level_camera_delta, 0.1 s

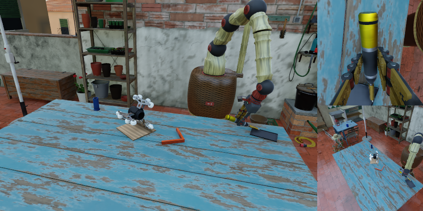R 503 588 1115, -19 91 37, 7 -36 93, 30. Base. Camera 664, 1 41 91, 100 -2 0

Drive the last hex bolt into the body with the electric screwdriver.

R501500500500500500470 B500500500
